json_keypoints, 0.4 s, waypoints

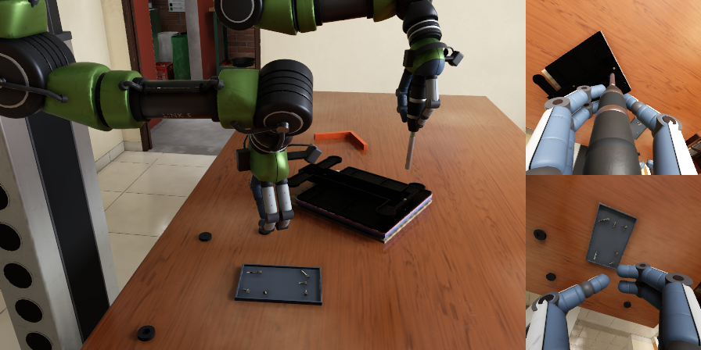R 401 -130 139, 0 0 -100, 50 -86 0, 9, tips 0 -14 130, 12 13 131, -12 13 131. L 650 166 237, -3 -3 -100, 42 -91 1, 20, tips 0 19 145, 12 -19 145, -12 -17 145. Base. Camera 518 -727 511, -18 89 -42, 98 20 -2
{"right": {"points": [400.8, -129.9, 259.0, 393.3, -117.6, 139.0, 408.0, -143.0, 139.0], "thumb": [0.0, -13.9, 129.7], "index": [11.5, 12.6, 130.7], "middle": [-11.5, 12.7, 130.7]}, "left": {"points": [653.2, 169.1, 356.6, 658.1, 147.8, 237.0, 641.4, 184.1, 236.5], "thumb": [0.0, 19.4, 145.0], "index": [11.5, -18.7, 145.5], "middle": [-11.5, -16.5, 145.4]}, "base": [0.0, 0.0, 0.000]}

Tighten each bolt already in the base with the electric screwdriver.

{"right": {"points": [400.4, -130.3, 259.3, 393.3, -117.5, 139.3, 408.2, -143.0, 139.3], "thumb": [0.0, -12.3, 129.6], "index": [11.5, 12.1, 130.6], "middle": [-11.5, 12.1, 130.6]}, "left": {"points": [650.4, 169.4, 344.3, 652.1, 155.0, 224.6, 641.6, 177.6, 224.3], "thumb": [0.0, -12.6, 128.0], "index": [11.5, 5.5, 135.4], "middle": [-11.5, 6.9, 134.1]}, "base": [0.0, 0.2, 0.000]}
